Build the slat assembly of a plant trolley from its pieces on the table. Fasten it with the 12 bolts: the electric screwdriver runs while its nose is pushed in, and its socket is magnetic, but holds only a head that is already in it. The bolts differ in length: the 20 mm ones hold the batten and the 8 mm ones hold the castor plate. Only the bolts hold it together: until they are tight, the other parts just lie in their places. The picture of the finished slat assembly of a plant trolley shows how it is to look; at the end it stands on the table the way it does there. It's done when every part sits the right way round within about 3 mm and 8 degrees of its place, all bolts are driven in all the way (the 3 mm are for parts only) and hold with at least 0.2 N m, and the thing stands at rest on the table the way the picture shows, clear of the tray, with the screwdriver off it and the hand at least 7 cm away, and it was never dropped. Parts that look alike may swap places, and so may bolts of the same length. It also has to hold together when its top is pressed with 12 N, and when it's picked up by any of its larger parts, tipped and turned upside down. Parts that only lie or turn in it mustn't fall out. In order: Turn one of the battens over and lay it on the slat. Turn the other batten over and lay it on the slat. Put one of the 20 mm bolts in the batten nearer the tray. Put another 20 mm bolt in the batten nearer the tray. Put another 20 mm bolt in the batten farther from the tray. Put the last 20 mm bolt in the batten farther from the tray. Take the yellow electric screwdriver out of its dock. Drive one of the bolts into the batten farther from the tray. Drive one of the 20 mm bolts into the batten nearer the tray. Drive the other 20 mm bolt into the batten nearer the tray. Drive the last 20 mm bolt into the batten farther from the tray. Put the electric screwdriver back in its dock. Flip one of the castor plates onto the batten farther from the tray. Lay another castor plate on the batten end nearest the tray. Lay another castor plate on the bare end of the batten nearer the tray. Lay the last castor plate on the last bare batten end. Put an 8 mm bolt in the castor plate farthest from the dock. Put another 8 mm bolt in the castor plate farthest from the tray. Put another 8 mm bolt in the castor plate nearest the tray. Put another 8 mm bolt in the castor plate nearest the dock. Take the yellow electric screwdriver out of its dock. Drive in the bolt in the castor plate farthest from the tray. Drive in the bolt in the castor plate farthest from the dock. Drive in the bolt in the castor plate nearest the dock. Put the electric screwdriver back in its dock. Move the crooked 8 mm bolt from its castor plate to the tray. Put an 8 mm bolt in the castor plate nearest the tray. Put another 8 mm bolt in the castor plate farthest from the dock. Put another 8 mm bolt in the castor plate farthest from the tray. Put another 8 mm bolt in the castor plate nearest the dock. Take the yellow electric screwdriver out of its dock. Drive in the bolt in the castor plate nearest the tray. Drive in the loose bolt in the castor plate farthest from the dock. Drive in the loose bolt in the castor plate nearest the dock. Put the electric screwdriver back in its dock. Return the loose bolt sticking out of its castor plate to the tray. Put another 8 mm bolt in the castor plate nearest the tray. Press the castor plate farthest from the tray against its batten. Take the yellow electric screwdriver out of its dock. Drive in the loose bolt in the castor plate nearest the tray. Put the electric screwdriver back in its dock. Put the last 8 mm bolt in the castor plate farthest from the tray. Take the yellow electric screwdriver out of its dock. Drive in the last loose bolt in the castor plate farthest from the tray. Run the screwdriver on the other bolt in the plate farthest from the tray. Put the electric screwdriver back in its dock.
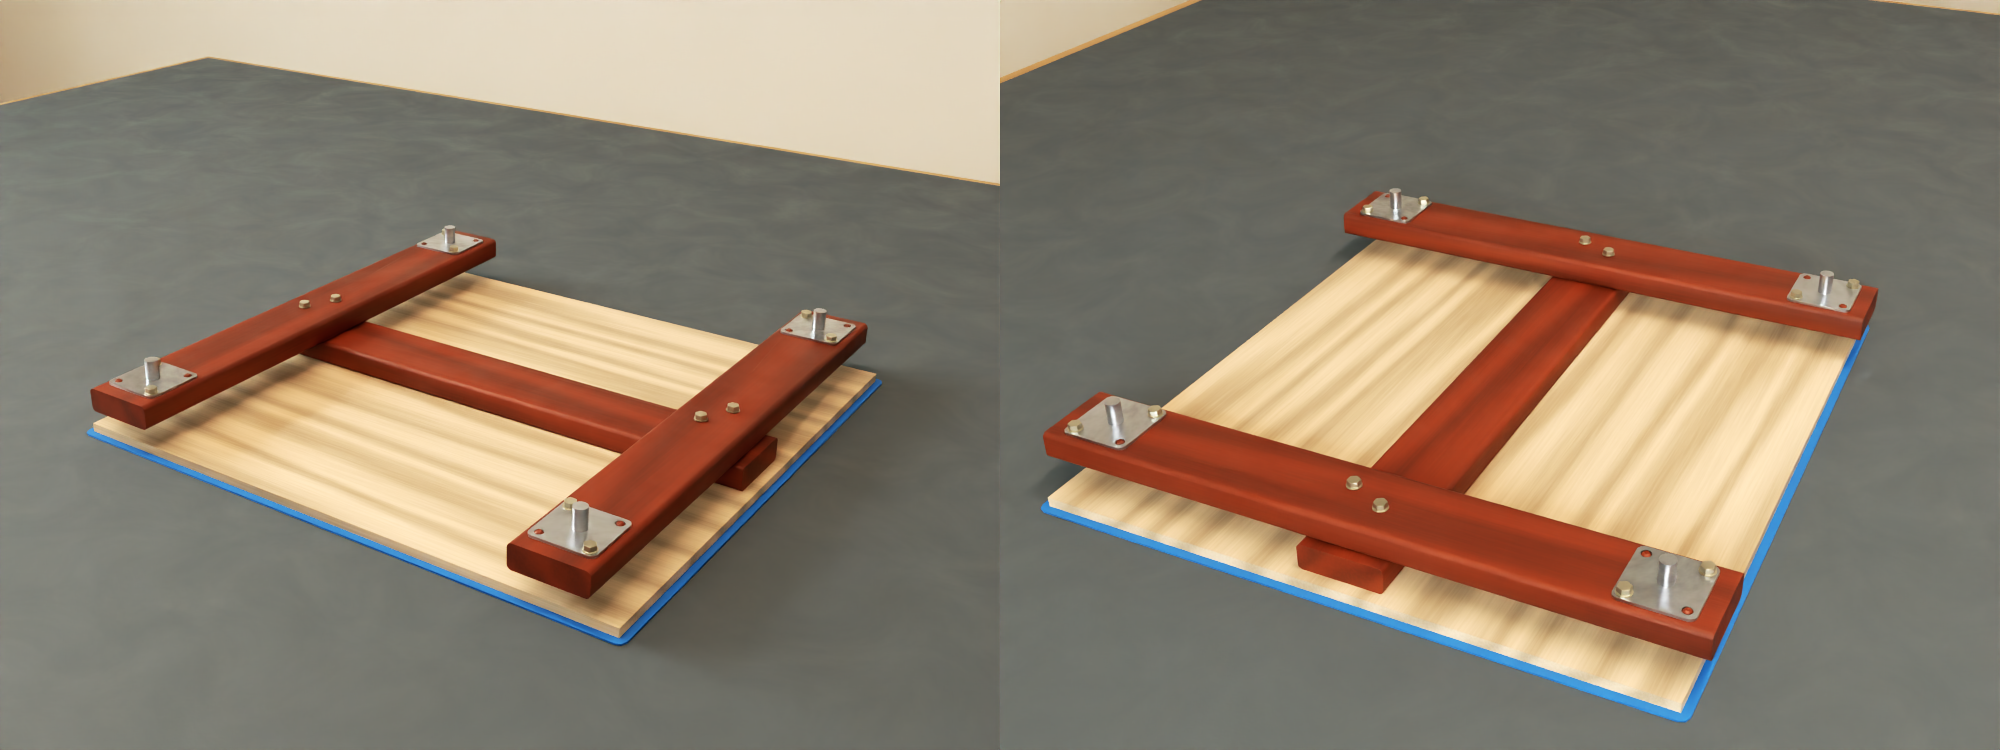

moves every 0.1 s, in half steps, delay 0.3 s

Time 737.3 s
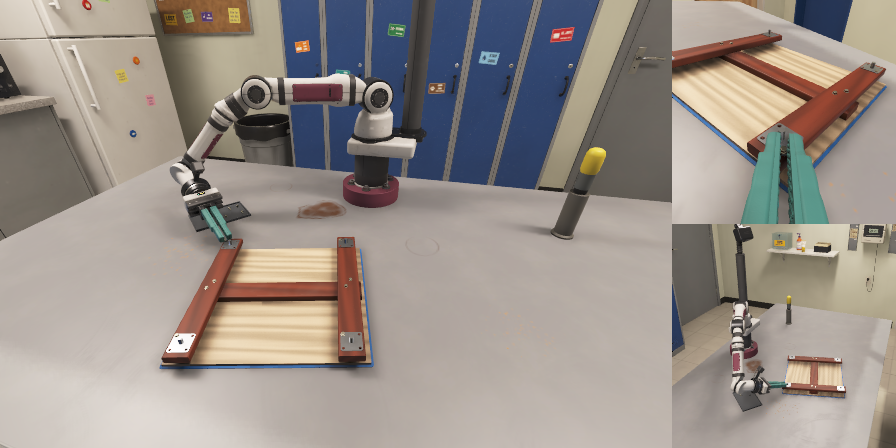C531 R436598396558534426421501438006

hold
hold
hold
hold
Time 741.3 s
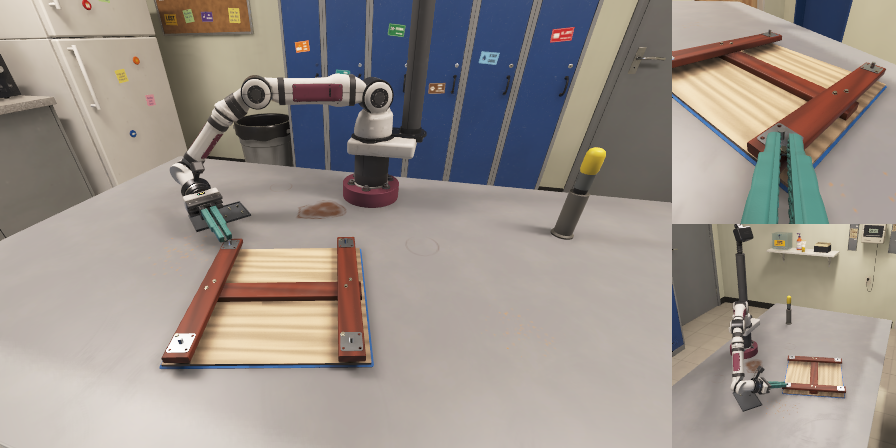C531 R436598396558534426421501438006

R500498502504500504500
R500498502504500504500
R500498500506500506500
R500498500509500507500
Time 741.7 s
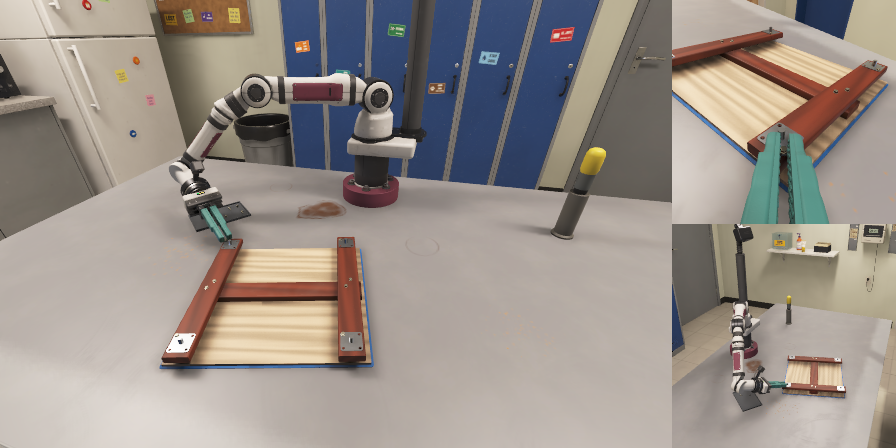C531 R436598396557537427421501438006

R500498500511500507500
R500500500511500507500
R502500500511500509500
R502500500511498509500
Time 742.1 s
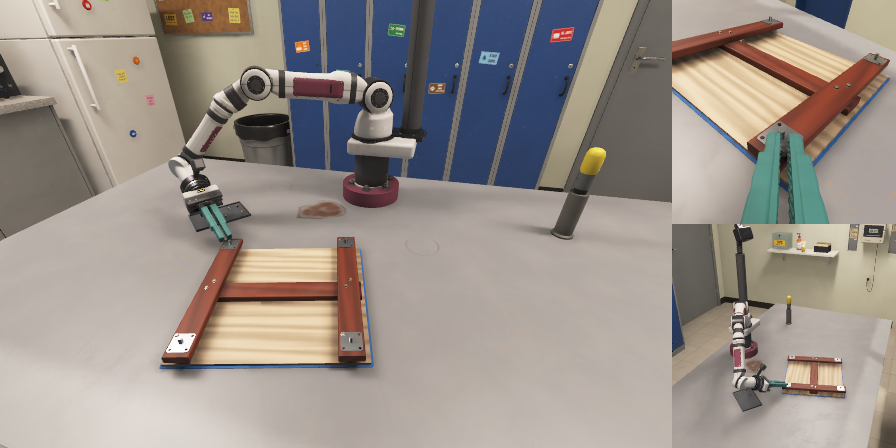C531 R436598396556543429421500438006

R502500500513498509500
R502500500513500509500
R500500500511500509500
R500500502511500509500
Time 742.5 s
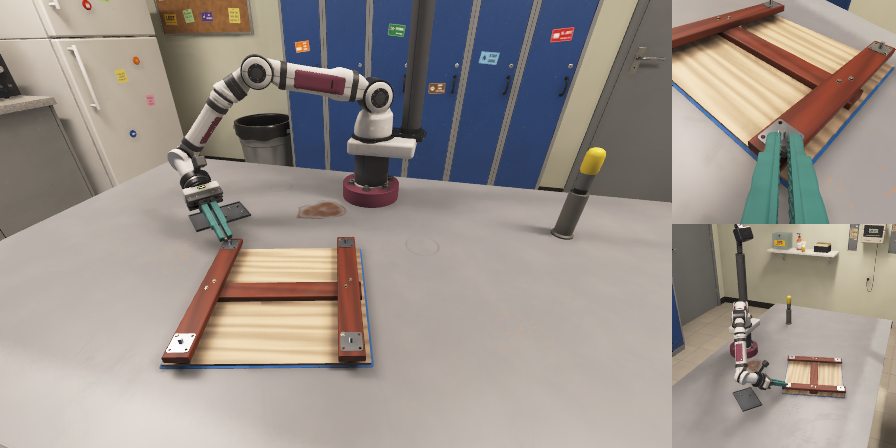C531 R436597396553552433421500438006

R502502502511500509500
R502500500511500507500
R500500500508500503500
R500500500504500502500
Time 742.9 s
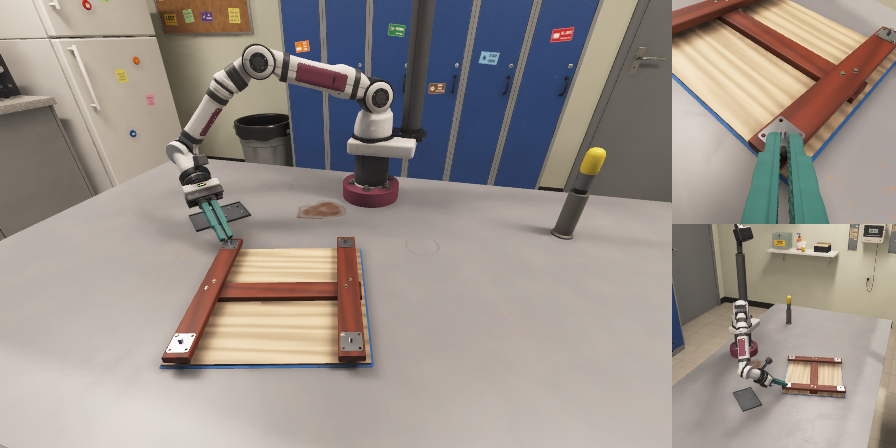C531 R437598396549562438421500438006

R500500500
hold
hold
hold
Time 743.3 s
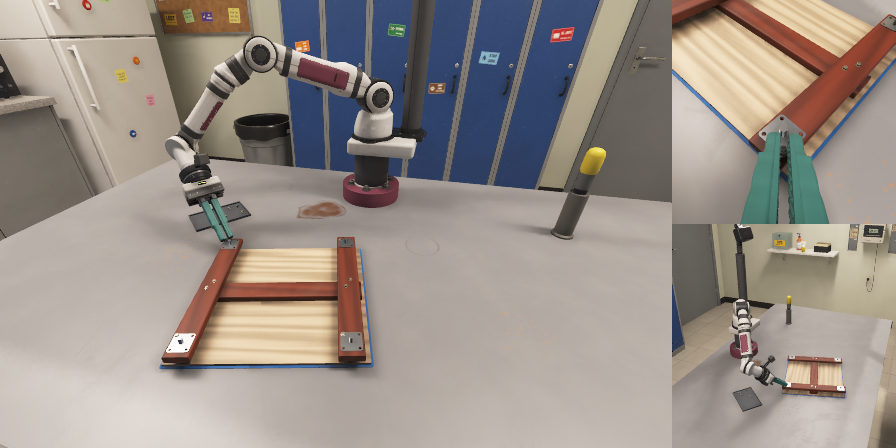C531 R437598396547566441421501438006

hold
hold
hold
hold
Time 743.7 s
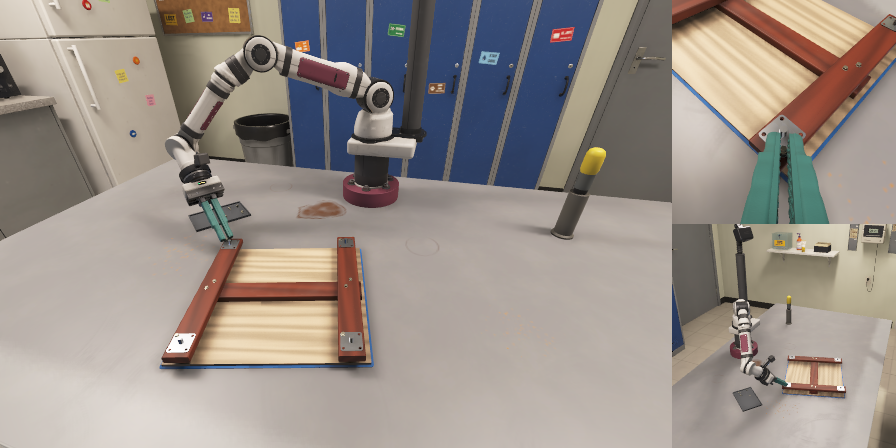C531 R437598396547566441421501438006

hold
hold
hold
hold
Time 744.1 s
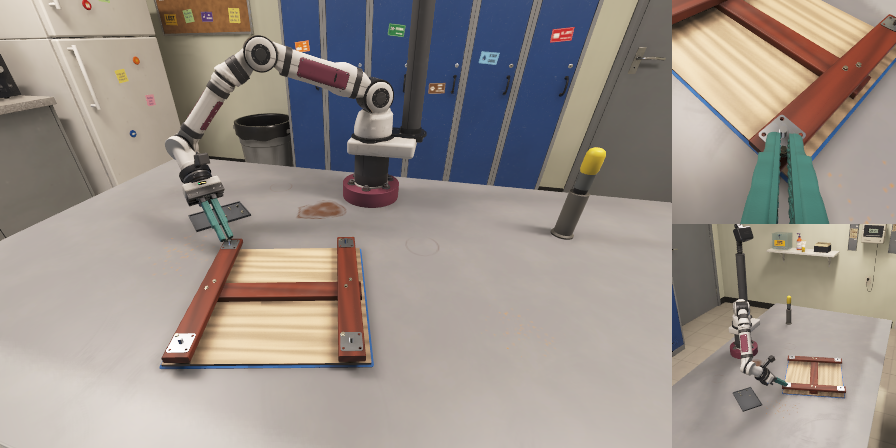C531 R437598396547566441421501438006

hold
hold
hold
hold
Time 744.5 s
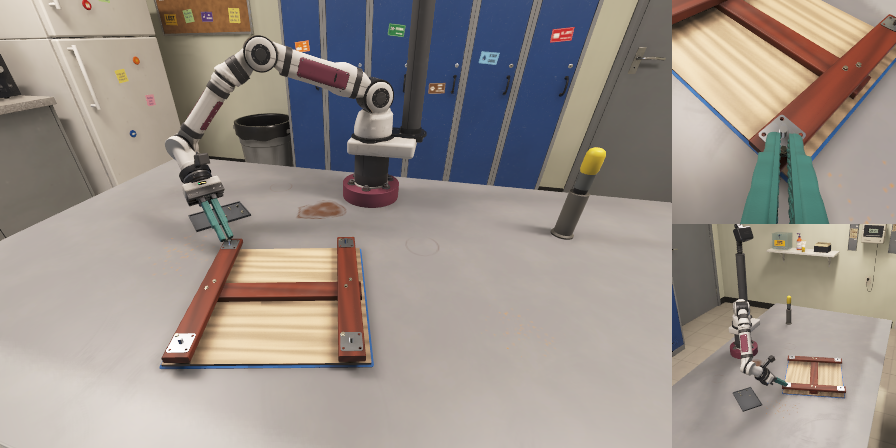C531 R437598396547566441421501438006

hold
hold
hold
hold
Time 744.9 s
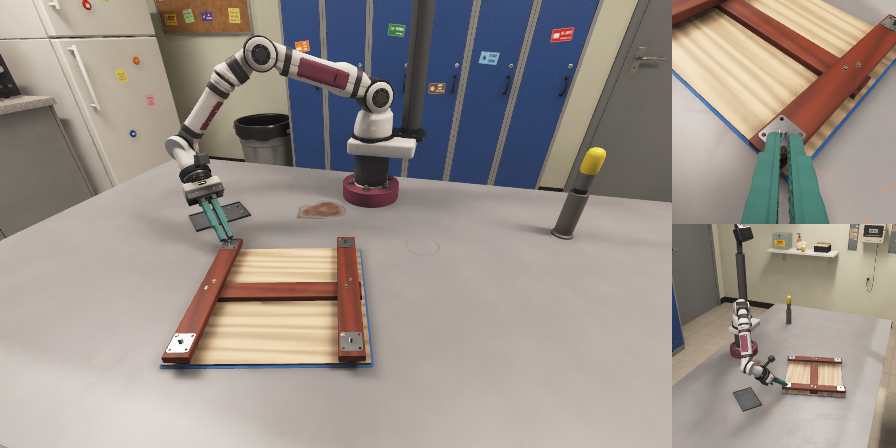C531 R437598396547566441421501438006

hold
hold
hold
hold
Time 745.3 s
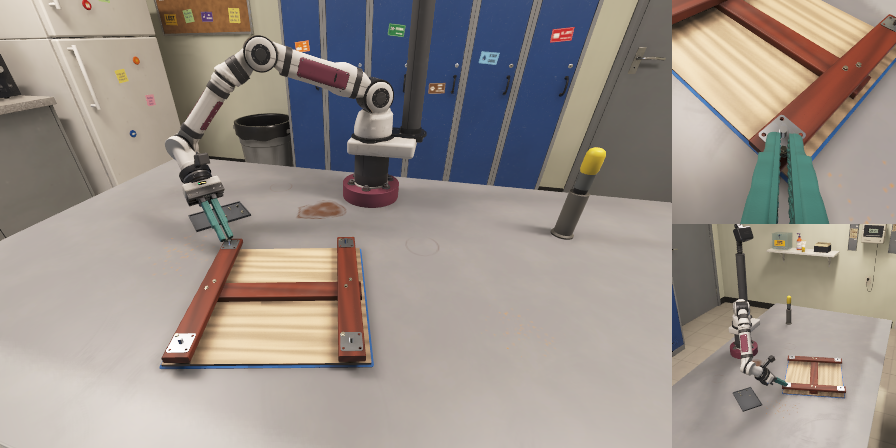C531 R437598396547566441421501438006

hold
hold
hold
hold
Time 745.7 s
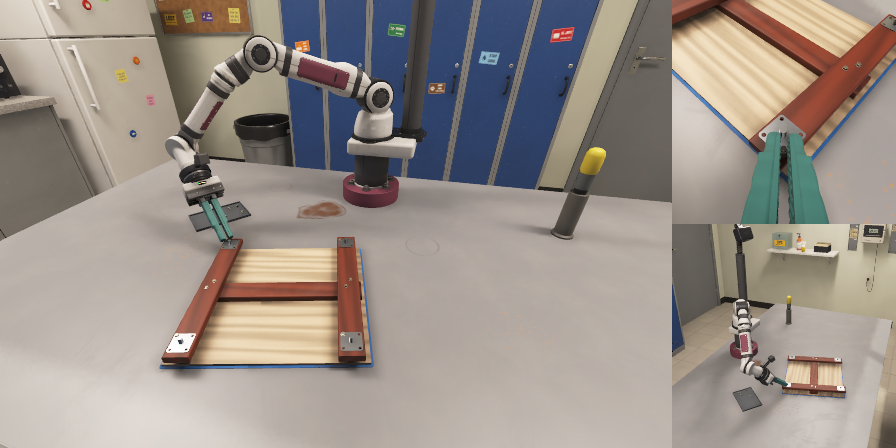C531 R437598396547566441421501438006

hold
hold
hold
hold
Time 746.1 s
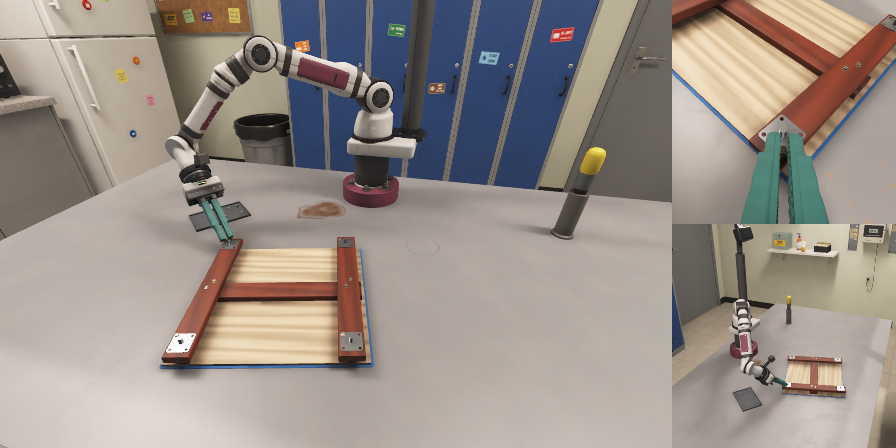C531 R437598396547566441421501438006

hold
hold
hold
hold
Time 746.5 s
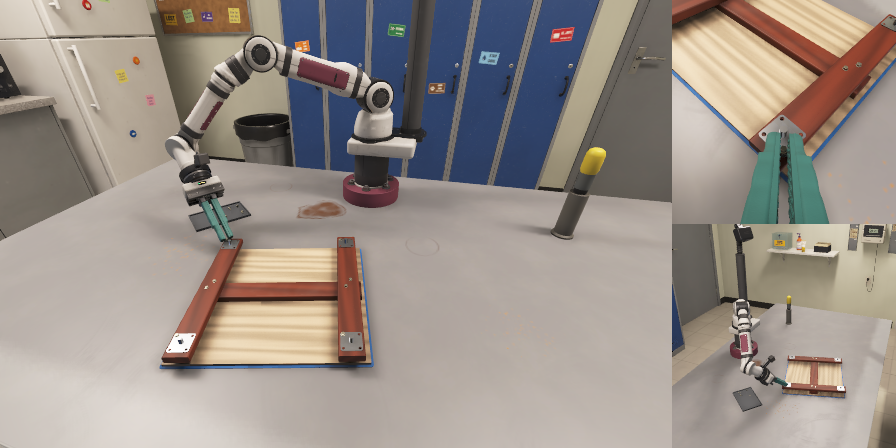C531 R437598396547566441421501438006

hold
hold
hold
hold
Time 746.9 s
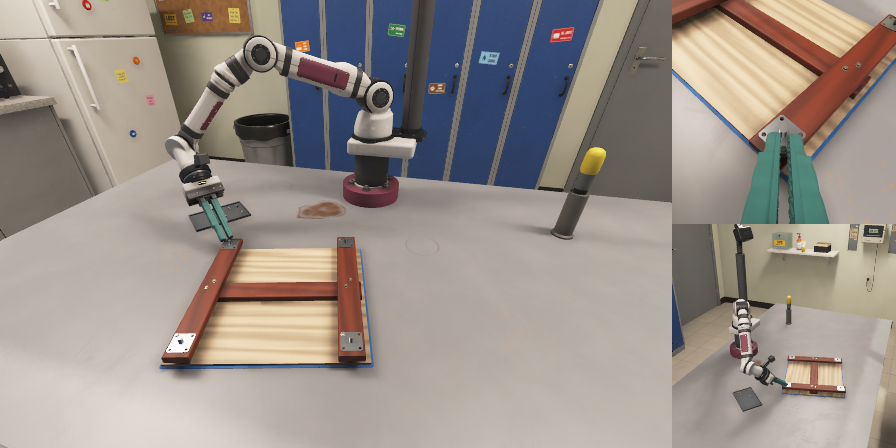C531 R437598396547566441421501438006

hold
hold
hold
hold
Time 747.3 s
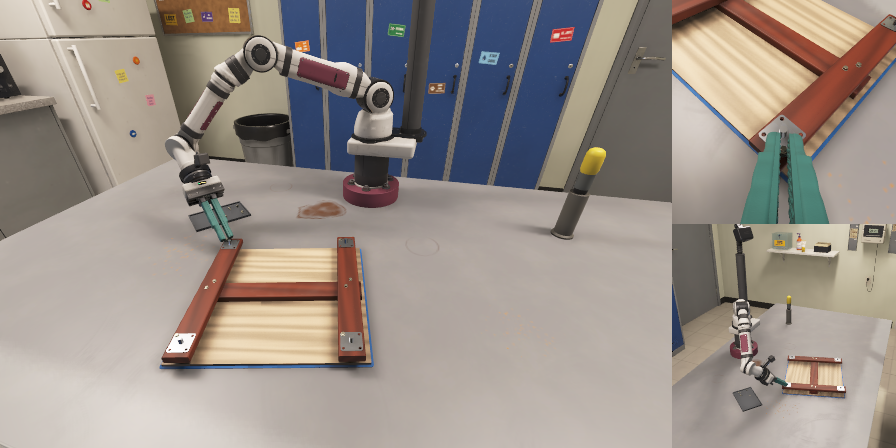C531 R437598396547566441421501438006

hold
hold
hold
hold
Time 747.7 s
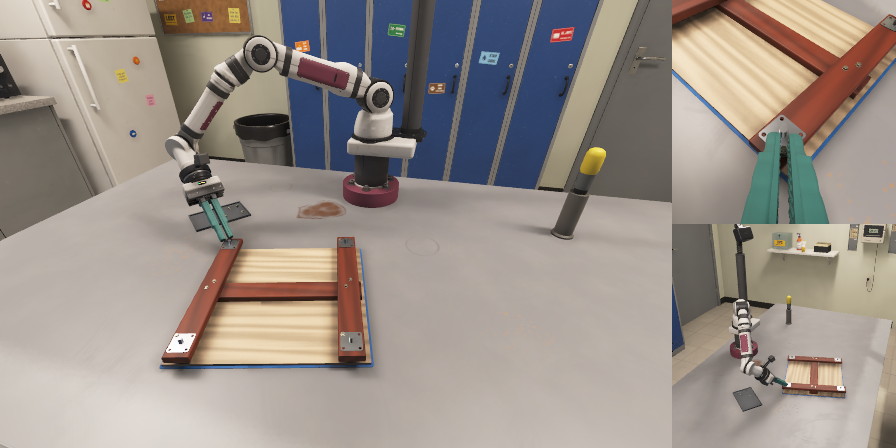C531 R437598396547566441421501438006

hold
hold
hold
hold
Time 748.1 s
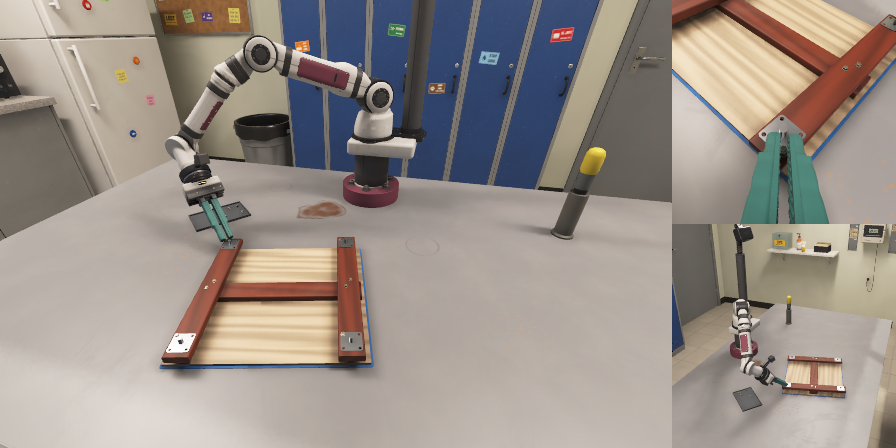C531 R437598396547566441421501438006

R500502500
R500504500
R500504500
R500504502
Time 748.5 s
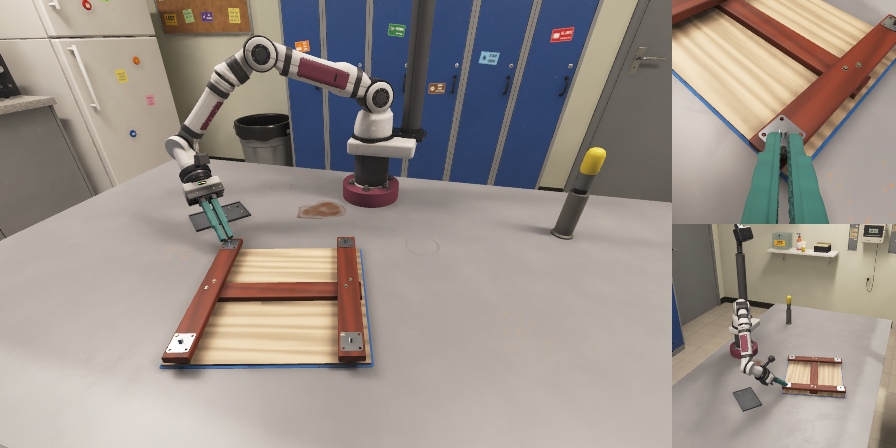C531 R437598396547566441421501438006

hold
R500504500
R500504498
hold
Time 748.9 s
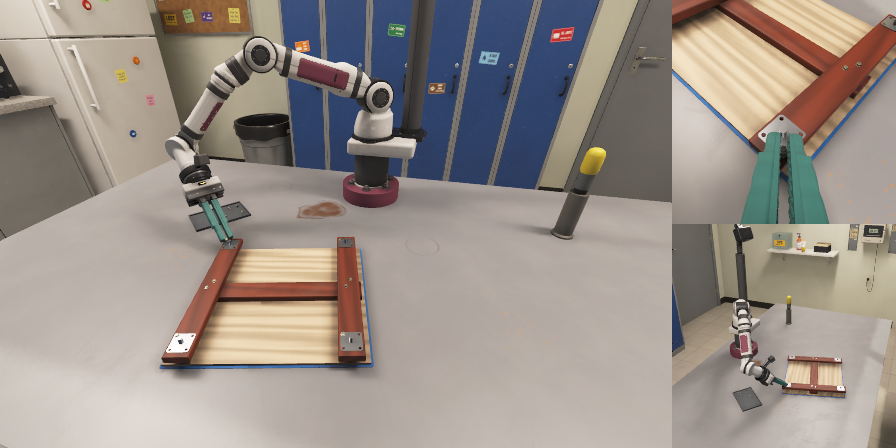C531 R437598396547565441421501438006

R500504498
hold
R502502500
hold
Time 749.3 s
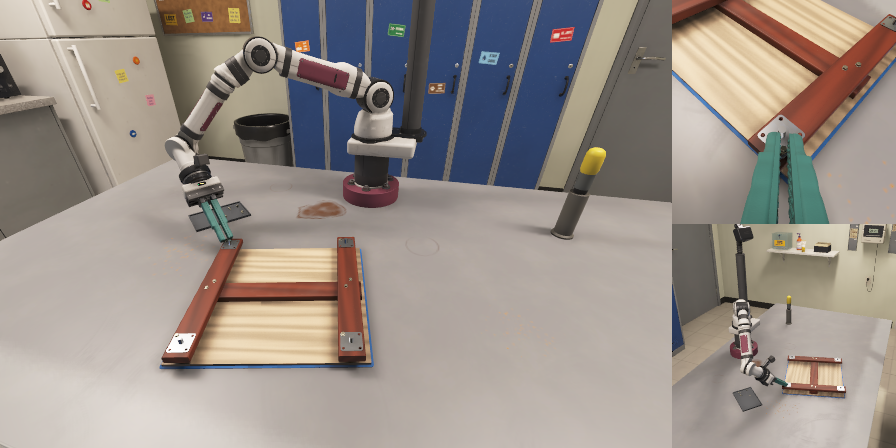C531 R437598396547565441421501438006

hold
hold
hold
R500502498
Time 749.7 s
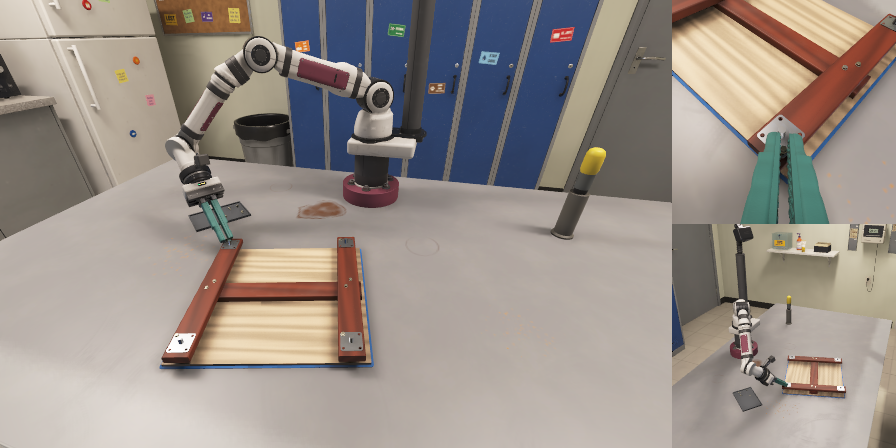C531 R437598396547566441421500438006

R502504500
hold
R502502500
hold
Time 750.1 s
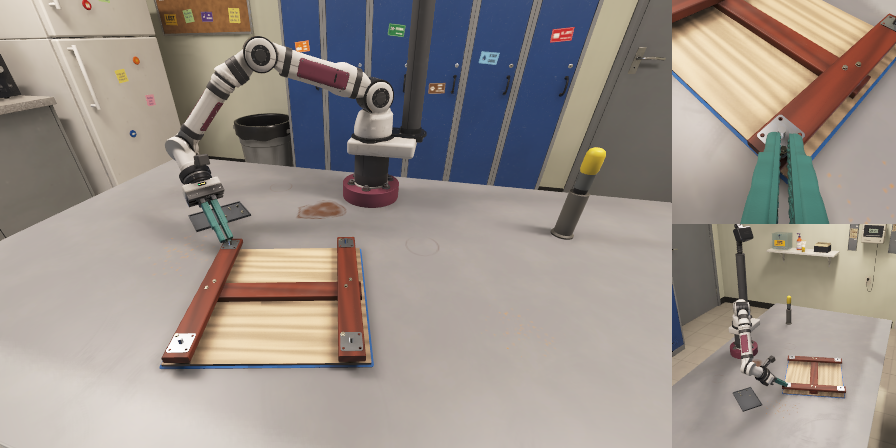C531 R437598396547566441421501438006

R502502502498500498500
R500500502494500494500
R500500504489500491500
R500500504489500491500
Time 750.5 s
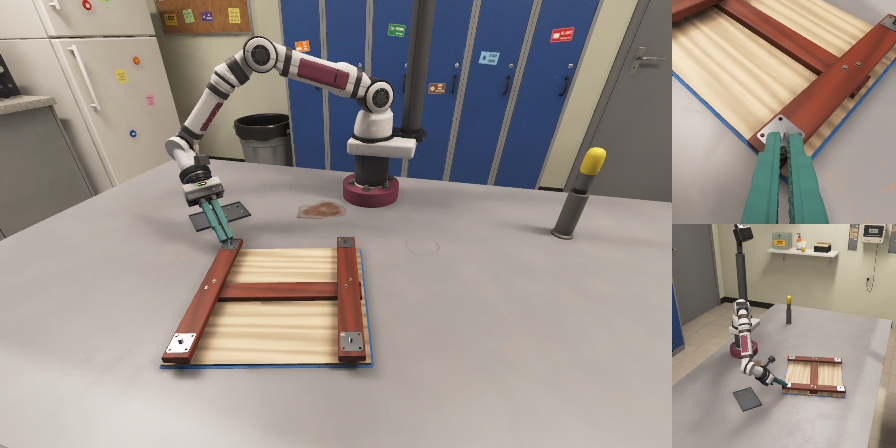C531 R437598396547566441421500438006

R500502504491500493500
R500502502493498492500
R500502502
hold
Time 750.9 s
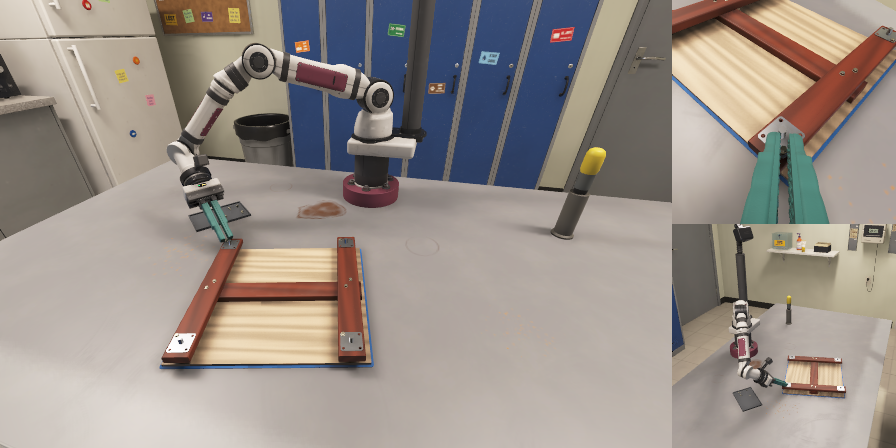C531 R437598396550558436421500439006

hold
hold
hold
hold
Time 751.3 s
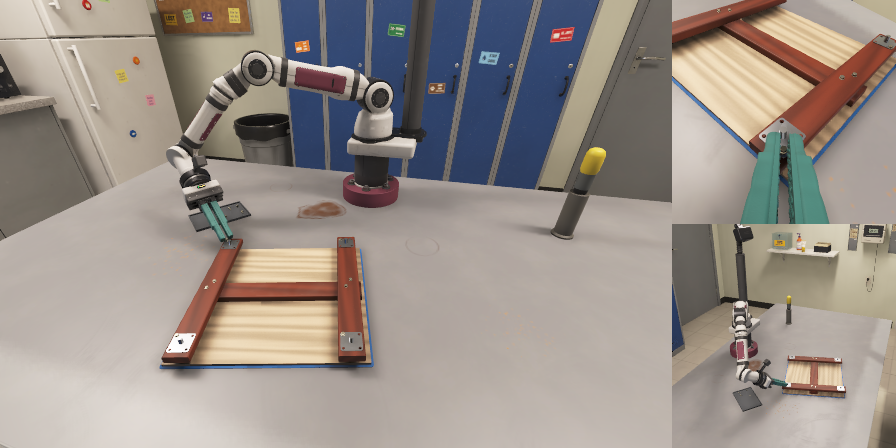C531 R437598396552555435422501438006

hold
hold
hold
hold
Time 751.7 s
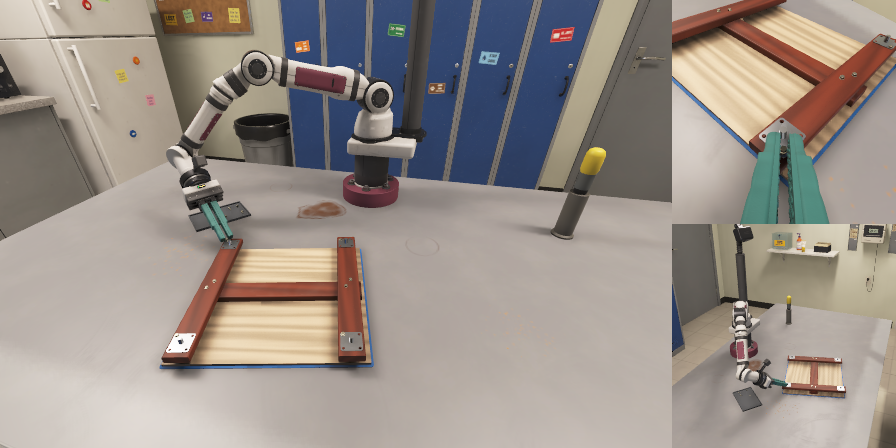C531 R437598396552555435422501438006

hold
R500502500500500502514
R500502500500500502506
R500502502500500500500
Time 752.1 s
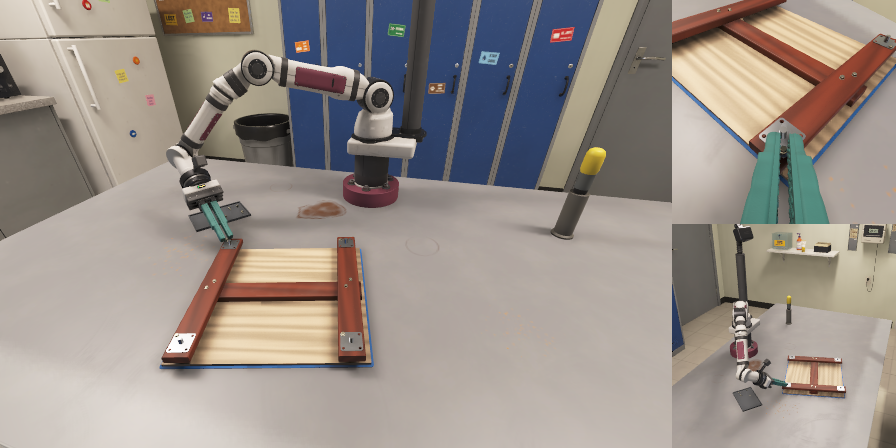C531 R437598396552555435422501438006

hold
hold
R500498498
R498494498
